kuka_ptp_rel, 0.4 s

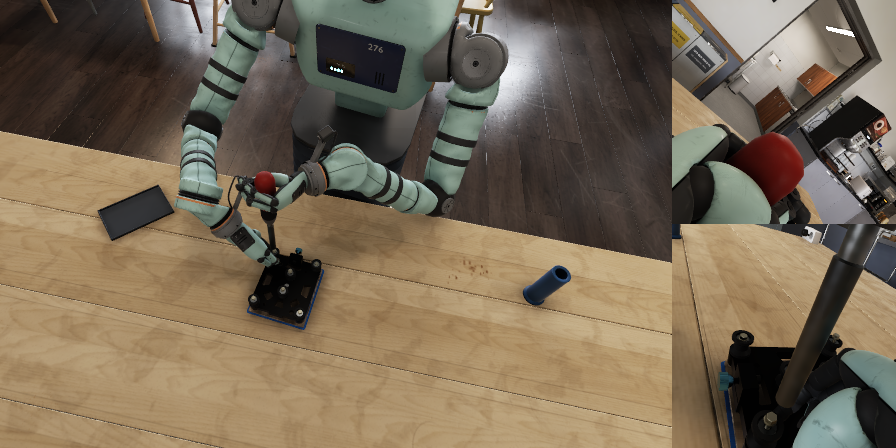R joints 43 25 -21 93 96 -96 24, 494 -51 808, -35 26 -90, 61 79 -1, 15, tips 13 20 104, 13 58 105, 5 37 62. L joints 37 10 -33 118 12 -47 132, 499 -92 1033, 20 -97 13, -98 -20 8, 0, tips 12 -44 98, 16 -30 99, 4 -31 98. Torso joints 191. Base. Camera 846 158 1554, -53 -12 -84, -32 94 7

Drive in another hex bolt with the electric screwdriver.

R: PTP_REL {A1 -0.52, A2 -0.18, A3 -0.23, A4 0.32, A5 -0.54, A6 0.39, A7 -0.15}
R: GRIP(12.8)
R: SET_thumb({thumb_x -0.2, thumb_y 2.8, thumb_z -0.2})
R: SET_index({index_x 0.0, index_y -1.9, index_z 0.0})
L: SET_thumb({thumb_x 1.0, thumb_y 0.2, thumb_z 1.0})
L: SET_index({index_x 0.0, index_y 0.1, index_z 0.9})
